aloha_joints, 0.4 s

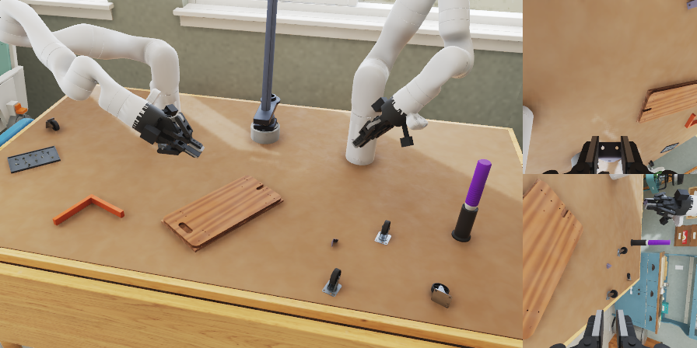R joints -46 68 -84 110 17 32 155, 472 -84 231, 1 86 -50, 0 50 86, 13. L joints -81 21 -44 135 -19 55 -4, 241 327 174, -1 -61 -79, 81 -47 35, 22. Camera 1430 303 868, -80 -18 -57, -22 98 0
[-1.416, 0.361, -0.770, 2.355, -0.326, 0.965, -0.069, 0.26, -0.811, 1.180, -1.458, 1.920, 0.303, 0.562, 2.699, 0.15]

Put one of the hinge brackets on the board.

[-1.182, 0.454, -0.826, 2.395, -0.578, 0.834, -0.273, 0.11, -0.811, 1.181, -1.458, 1.920, 0.303, 0.562, 2.699, 0.15]
